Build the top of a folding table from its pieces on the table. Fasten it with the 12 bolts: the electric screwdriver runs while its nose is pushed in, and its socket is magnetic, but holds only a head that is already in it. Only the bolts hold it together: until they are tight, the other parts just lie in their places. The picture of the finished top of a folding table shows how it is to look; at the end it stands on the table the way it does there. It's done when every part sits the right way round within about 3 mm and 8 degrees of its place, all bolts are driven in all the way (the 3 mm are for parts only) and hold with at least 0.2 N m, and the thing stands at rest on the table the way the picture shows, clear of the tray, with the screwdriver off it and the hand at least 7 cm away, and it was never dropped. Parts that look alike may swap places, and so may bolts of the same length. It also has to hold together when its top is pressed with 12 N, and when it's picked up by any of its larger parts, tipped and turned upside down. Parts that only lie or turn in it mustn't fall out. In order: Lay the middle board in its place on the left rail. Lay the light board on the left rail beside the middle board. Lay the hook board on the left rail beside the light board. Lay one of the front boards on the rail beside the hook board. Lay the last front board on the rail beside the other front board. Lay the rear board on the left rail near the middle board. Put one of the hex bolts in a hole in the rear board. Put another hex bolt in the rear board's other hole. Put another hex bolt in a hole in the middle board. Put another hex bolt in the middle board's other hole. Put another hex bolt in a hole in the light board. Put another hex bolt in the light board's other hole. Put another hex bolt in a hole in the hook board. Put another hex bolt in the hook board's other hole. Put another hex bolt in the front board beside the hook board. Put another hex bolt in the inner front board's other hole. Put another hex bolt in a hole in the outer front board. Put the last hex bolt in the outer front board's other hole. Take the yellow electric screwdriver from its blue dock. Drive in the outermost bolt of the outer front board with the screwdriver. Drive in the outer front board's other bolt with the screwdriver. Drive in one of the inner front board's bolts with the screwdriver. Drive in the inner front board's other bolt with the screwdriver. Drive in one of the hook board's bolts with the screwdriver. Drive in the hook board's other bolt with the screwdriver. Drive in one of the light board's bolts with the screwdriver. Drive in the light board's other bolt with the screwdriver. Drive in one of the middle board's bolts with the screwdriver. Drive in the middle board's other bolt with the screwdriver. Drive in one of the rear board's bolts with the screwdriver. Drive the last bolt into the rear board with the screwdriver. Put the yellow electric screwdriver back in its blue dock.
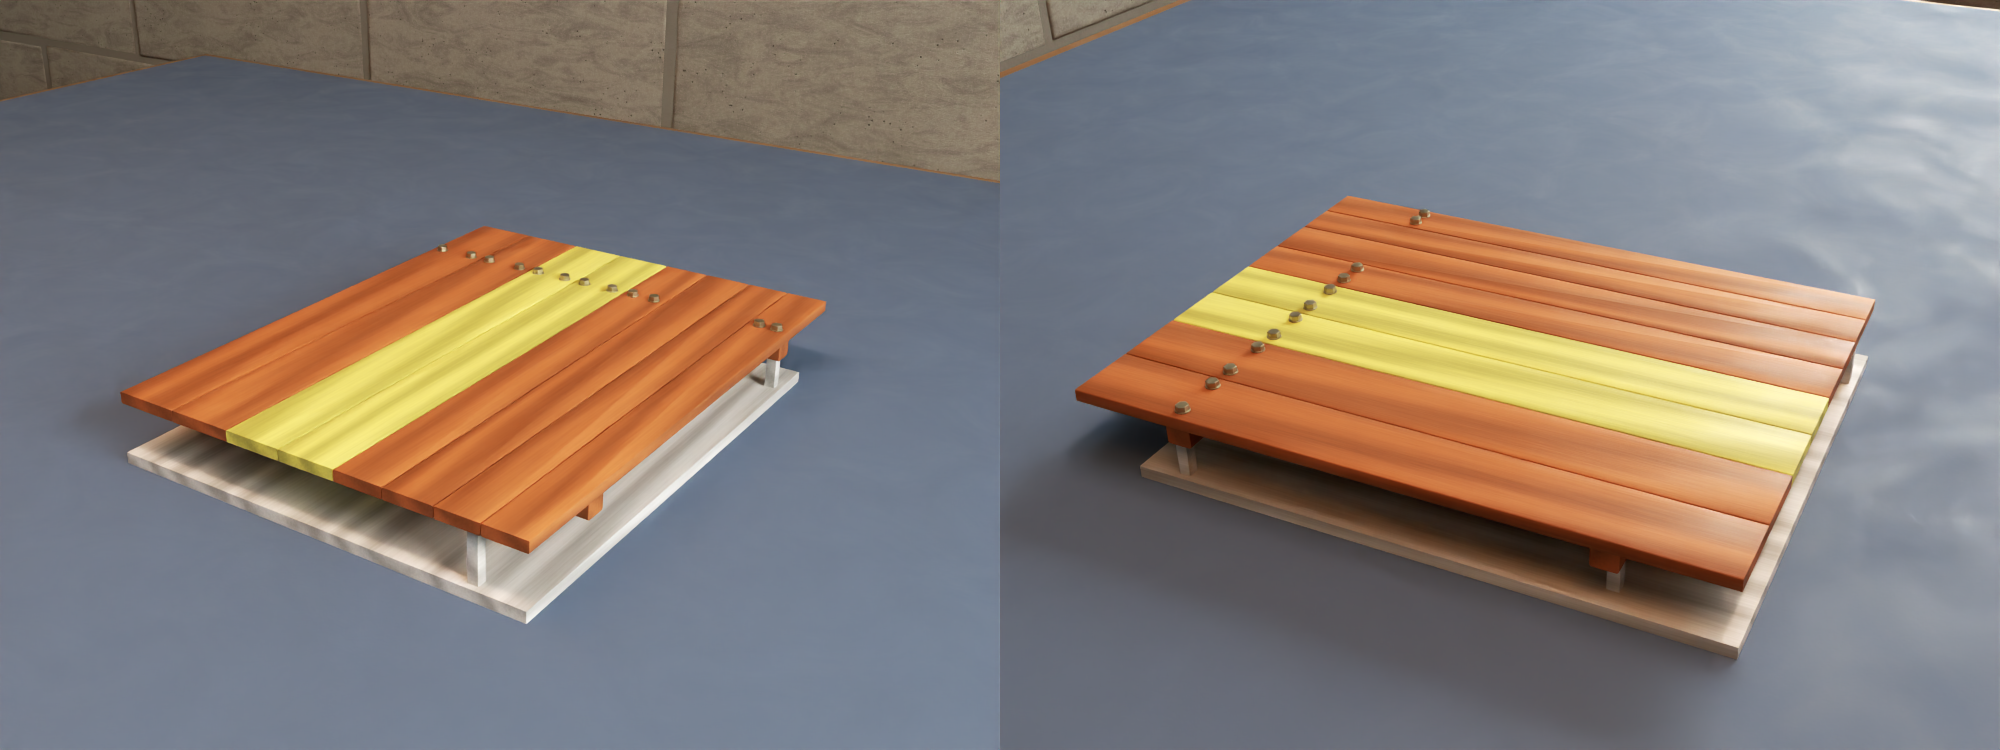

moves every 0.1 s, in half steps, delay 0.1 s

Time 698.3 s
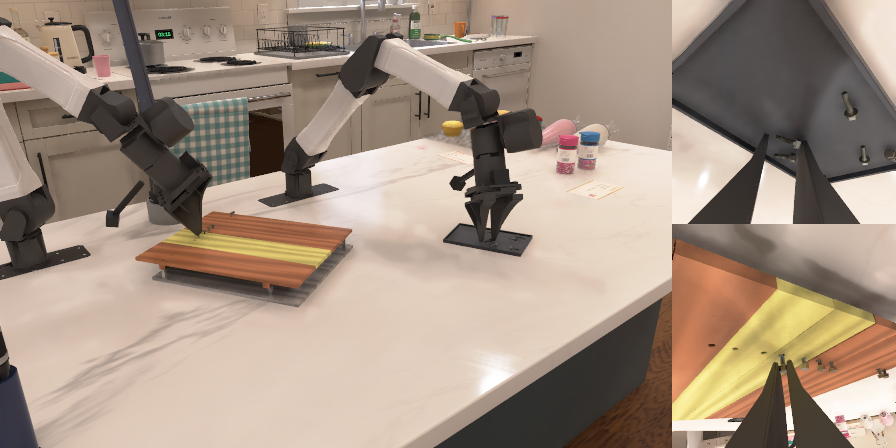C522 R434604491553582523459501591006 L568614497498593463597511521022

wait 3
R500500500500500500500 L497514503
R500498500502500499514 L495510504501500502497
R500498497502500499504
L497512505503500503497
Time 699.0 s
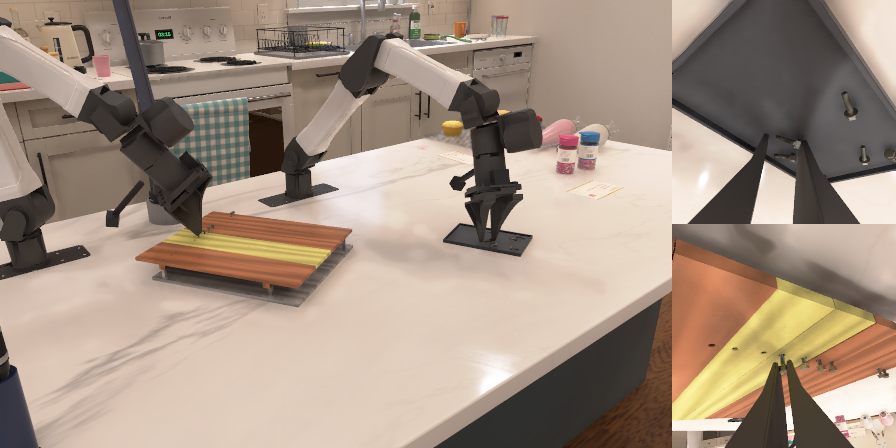C522 R434604491553581523459501591012 L568614497498593463597510521020

L495510504503500503497
L498508507503498503497
L495510507503500503497
hold
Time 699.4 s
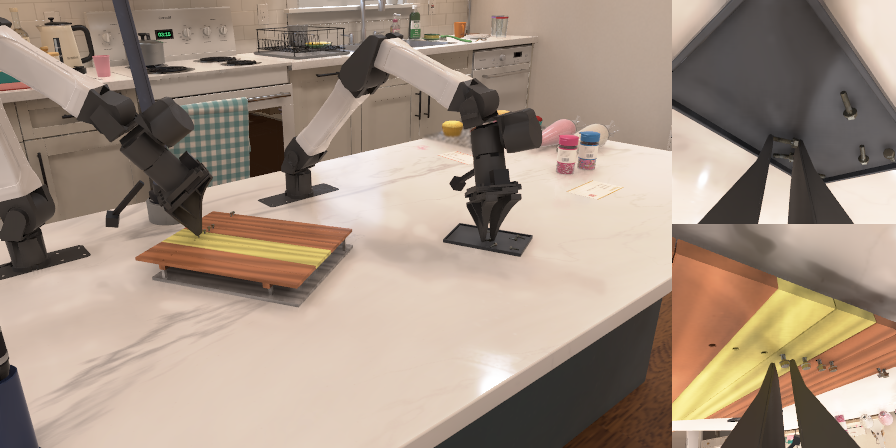C522 R434604491553581524459501591010 L568614497499593463597510522016

L497510505503500503497
hold
hold
hold
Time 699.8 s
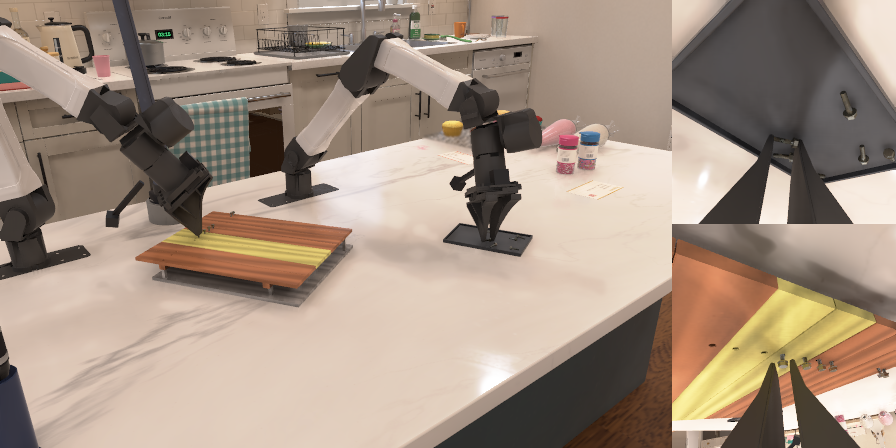C522 R434604491553581524459501591010 L568614497498593463597510521016

hold
hold
hold
hold
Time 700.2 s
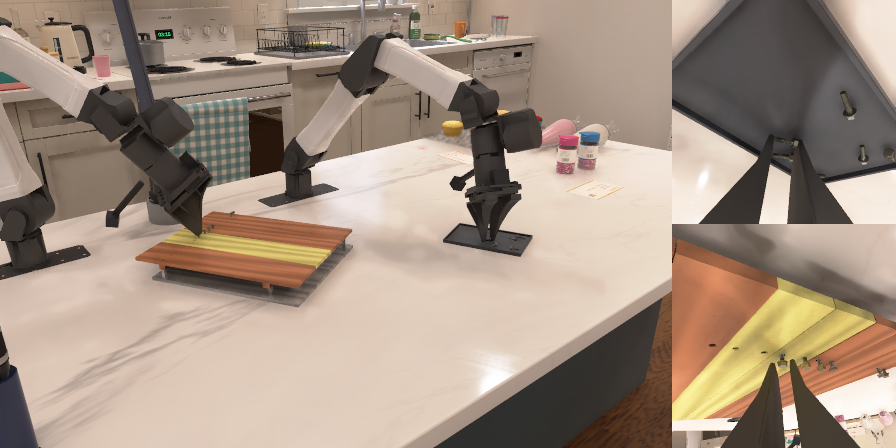C522 R434604491553581524459501591010 L568614497498593463597510521016

hold
L495504504
L496496501501500502500
L497488503502498499500
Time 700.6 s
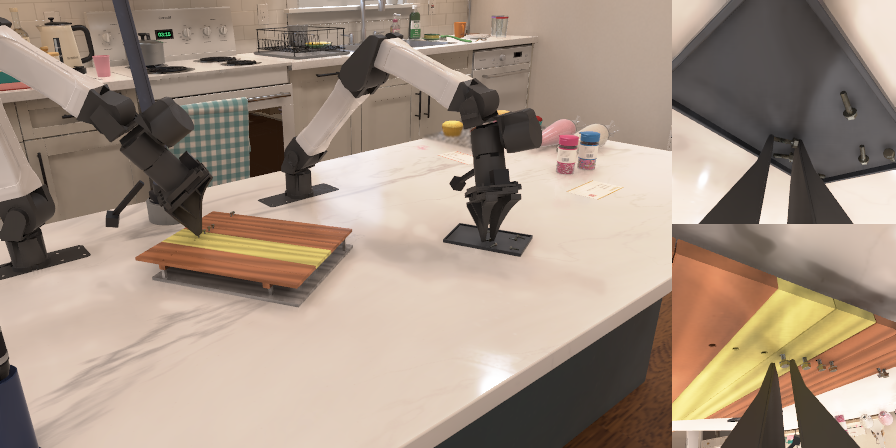C522 R434604491553581524459501591010 L568614497498593463597510521016

L498484504500492497500
L497478508502482496500
L493476516505468496500
L491480526503454495500
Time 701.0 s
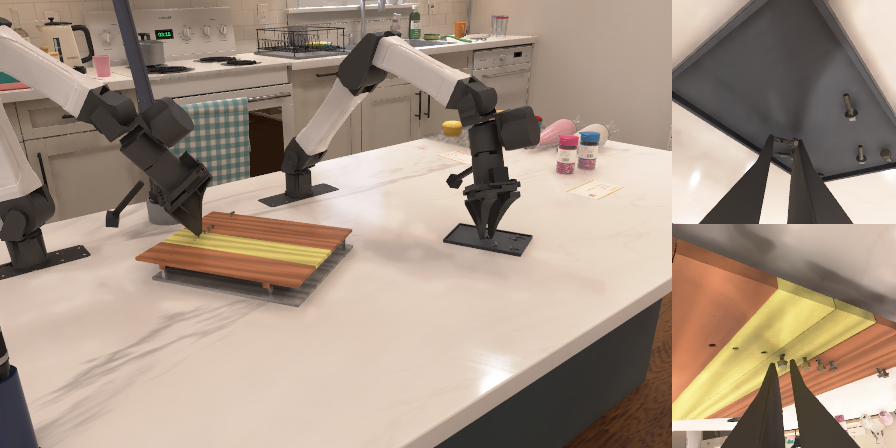C522 R434604491553581524459501591010 L567612498502593465595509529016

L484490537503442495500
L479500540503442495500
L482510537502450496500
L487512527502464496500
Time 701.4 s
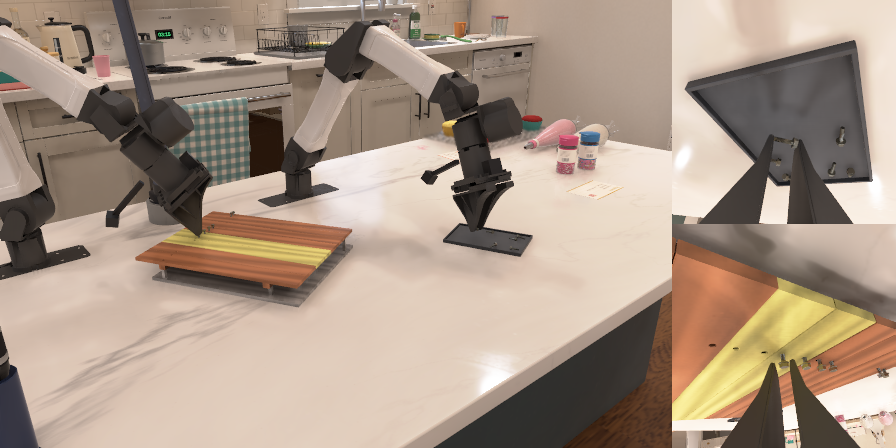C522 R434604491553581524459501591010 L565611504516594469581505559015

L493512516500478497500
L501510510
L501510504500496500500
L498512504
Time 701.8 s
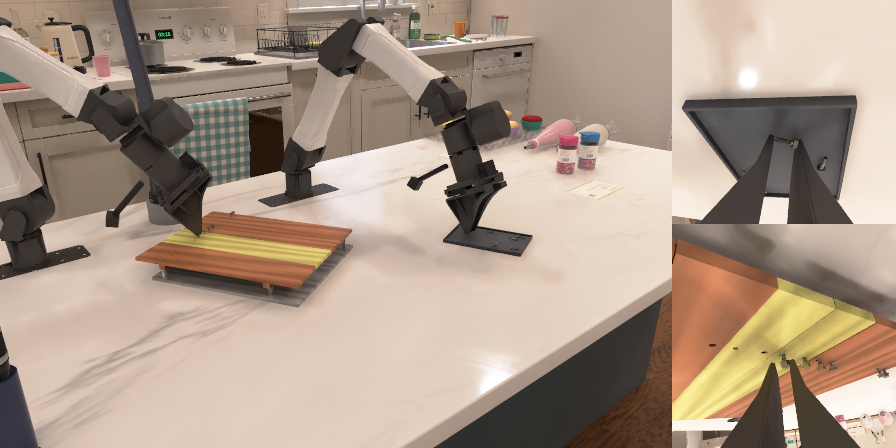C522 R434604491553581524459501591010 L563615508522594473570504571015

hold
hold
hold
hold
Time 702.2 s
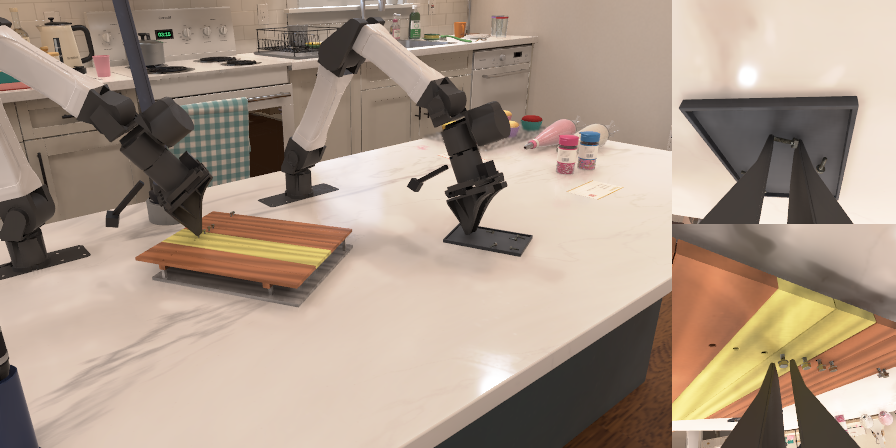C522 R434604491553581524459501591010 L563615508522594473570504571015

hold
hold
L500504503
L500500497500500500507
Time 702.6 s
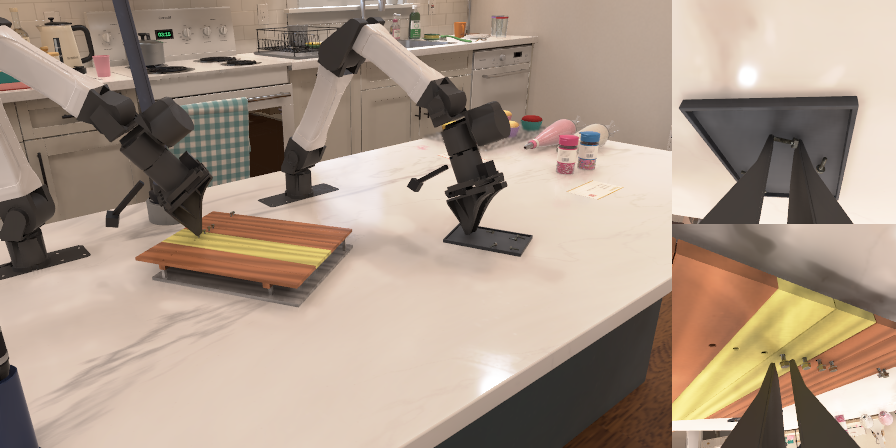C522 R434604491553581524459501591010 L563615508522594473570504571016

L503498497
hold
hold
hold
